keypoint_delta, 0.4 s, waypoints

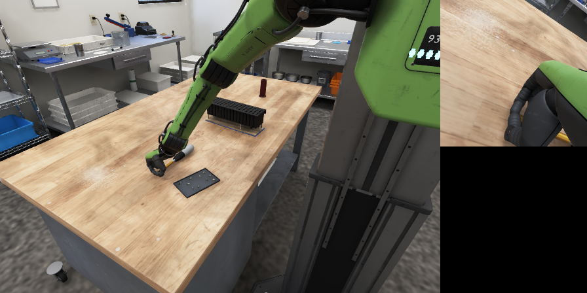R -250 605 740, -5 100 -3, -77 -2 64, 0, tips 17 38 106, 19 51 108, 6 44 65, -10 42 57. Base. Camera 606, 0 54 84, 100 0 0

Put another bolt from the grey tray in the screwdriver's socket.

R499501506496499495497499496t500504498i501497498m500500501r500499500 B500500500
